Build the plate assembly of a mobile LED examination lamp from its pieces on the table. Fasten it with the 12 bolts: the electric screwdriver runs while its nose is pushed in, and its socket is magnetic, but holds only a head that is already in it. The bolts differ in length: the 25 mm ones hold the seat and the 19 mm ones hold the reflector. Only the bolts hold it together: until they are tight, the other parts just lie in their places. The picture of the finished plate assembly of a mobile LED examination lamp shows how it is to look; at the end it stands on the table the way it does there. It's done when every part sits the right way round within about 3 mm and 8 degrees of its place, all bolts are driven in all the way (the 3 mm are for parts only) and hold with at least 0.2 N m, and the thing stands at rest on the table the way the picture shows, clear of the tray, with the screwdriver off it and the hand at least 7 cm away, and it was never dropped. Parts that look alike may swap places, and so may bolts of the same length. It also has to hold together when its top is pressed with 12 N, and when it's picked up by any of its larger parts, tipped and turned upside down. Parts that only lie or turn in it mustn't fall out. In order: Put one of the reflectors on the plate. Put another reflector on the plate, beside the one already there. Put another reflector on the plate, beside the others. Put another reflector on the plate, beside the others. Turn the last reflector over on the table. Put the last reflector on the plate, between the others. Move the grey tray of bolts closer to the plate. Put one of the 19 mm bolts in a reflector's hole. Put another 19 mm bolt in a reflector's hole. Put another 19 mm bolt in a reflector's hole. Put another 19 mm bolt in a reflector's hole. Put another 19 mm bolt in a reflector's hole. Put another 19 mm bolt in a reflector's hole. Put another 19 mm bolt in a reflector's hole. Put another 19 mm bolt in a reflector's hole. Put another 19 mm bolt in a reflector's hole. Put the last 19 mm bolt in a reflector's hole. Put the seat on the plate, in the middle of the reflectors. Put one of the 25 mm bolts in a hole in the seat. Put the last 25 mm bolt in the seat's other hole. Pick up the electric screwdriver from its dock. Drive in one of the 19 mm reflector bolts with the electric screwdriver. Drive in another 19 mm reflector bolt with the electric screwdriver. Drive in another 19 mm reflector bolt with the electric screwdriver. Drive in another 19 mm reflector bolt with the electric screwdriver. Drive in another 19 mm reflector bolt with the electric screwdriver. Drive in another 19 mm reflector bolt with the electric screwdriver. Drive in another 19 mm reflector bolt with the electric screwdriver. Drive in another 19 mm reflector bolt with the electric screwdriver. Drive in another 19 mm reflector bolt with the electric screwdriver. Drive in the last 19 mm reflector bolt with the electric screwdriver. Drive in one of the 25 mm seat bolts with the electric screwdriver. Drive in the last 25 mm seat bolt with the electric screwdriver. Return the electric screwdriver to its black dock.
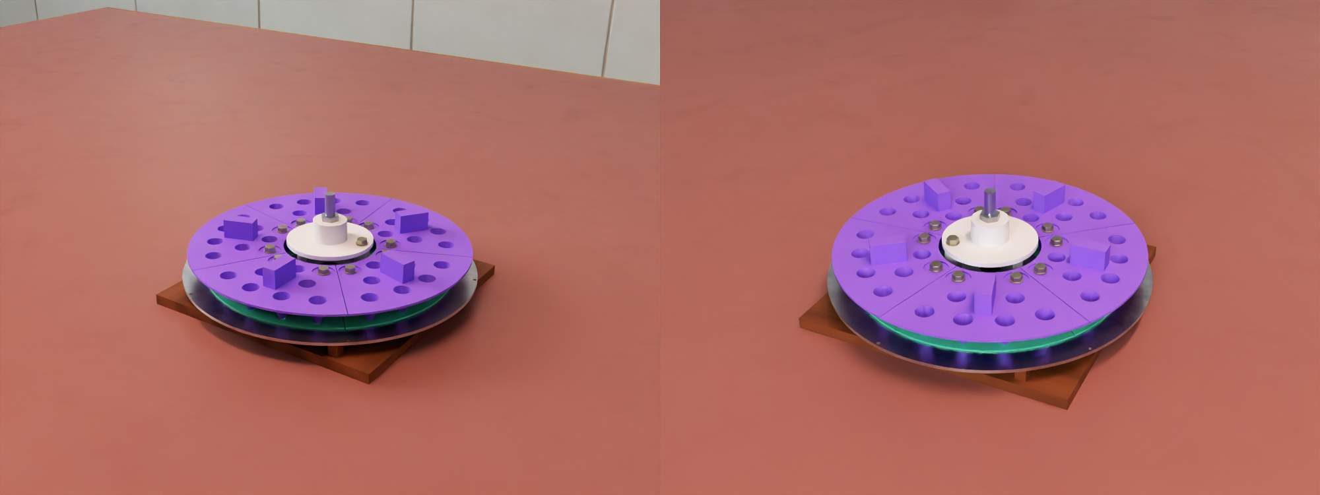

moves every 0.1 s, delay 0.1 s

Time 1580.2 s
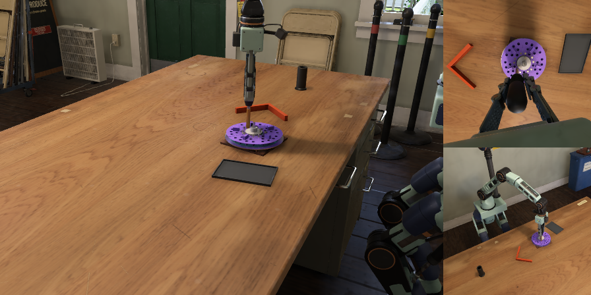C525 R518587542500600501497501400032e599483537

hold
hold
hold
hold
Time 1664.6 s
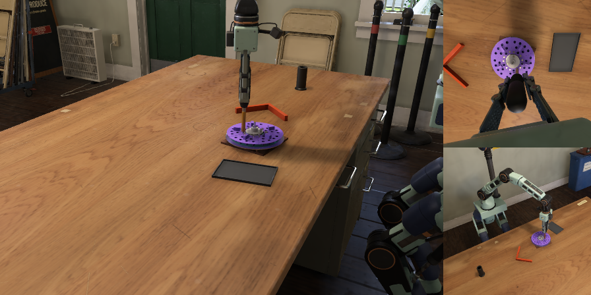C525 R514585533500600501496501400032e597486532

hold
hold
hold
hold
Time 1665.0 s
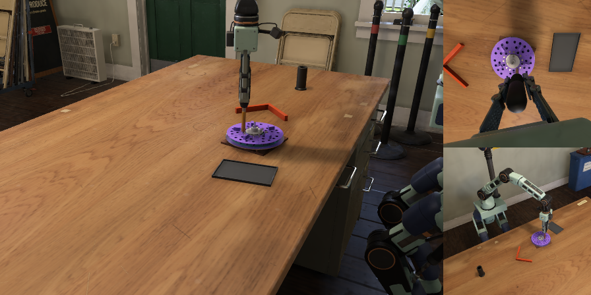C525 R514585533500600501496501400032e597486532

hold
hold
hold
hold
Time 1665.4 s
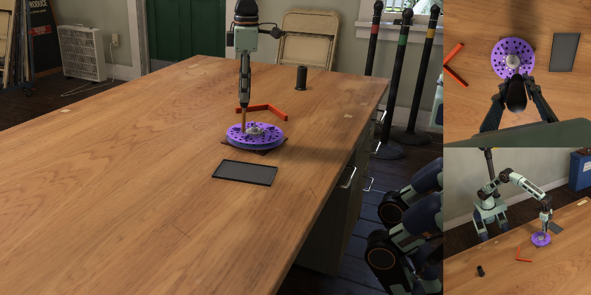C525 R514585533500600501496501400032e597486532

hold
hold
hold
hold
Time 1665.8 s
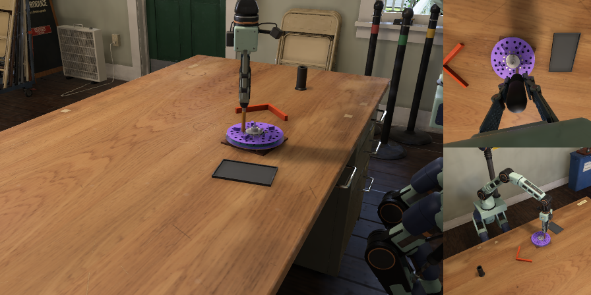C525 R514585533500600501496501400032e597486532

hold
hold
hold
hold
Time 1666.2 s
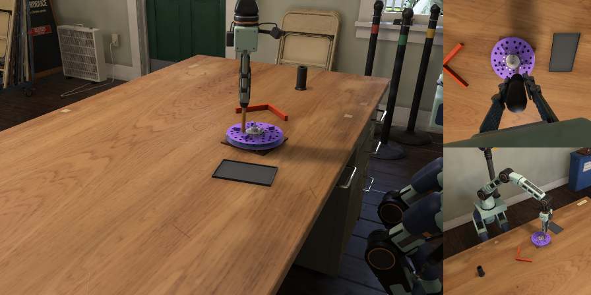C525 R514585533500600501496501400032e597486532

hold
hold
hold
hold
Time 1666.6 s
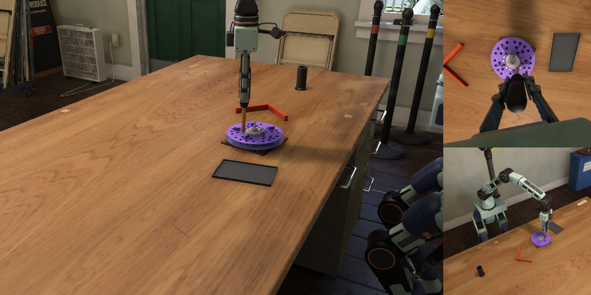C525 R514585533500600501496501400032e597486532

hold
hold
hold
hold
